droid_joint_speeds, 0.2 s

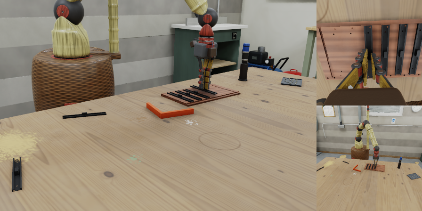R joints -71 24 35 83 0 39 44, 229 563 46, 0 0 -100, 44 -90 0, 7. Torso joints 165. Base. Camera 1487 134 389, -93 17 -32, 18 98 2

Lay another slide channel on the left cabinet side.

[0.00, 0.01, 0.01, 0.00, 0.00, -0.02, 0.01, 0.96, 0.000, 0.000, 0.000, 0.00]
